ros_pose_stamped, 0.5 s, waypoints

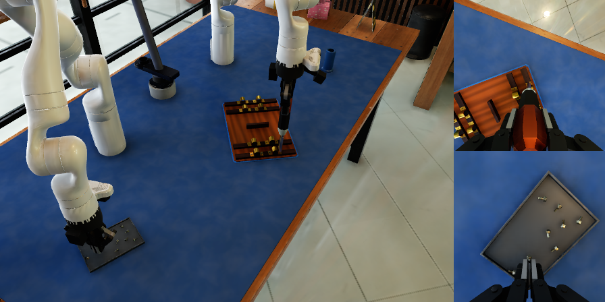R 329 -632 805, 0 0 -100, 94 33 0, 2. L 539 -59 964, 3 0 -100, 34 -94 1, 30. Camera 875 -877 1617, -40 60 -70, 83 55 0
right_pose: {position: {x: 0.3293, y: -0.6318, z: 0.8045}, orientation: {x: 0.578, y: 0.816, z: -0.001, w: 0.002}}
right_gripper: {position: 0.0021}
left_pose: {position: {x: 0.5390, y: -0.0594, z: 0.9641}, orientation: {x: 0.985, y: 0.174, z: 0.015, w: 0.004}}
left_gripper: {position: 0.0303}

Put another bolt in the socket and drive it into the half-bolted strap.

right_pose: {position: {x: 0.3462, y: -0.5848, z: 0.8345}, orientation: {x: 0.608, y: 0.793, z: 0.041, w: -0.018}}
right_gripper: {position: 0.0010}
left_pose: {position: {x: 0.5390, y: -0.0594, z: 0.9581}, orientation: {x: 0.984, y: 0.179, z: 0.013, w: 0.006}}
left_gripper: {position: 0.0003}
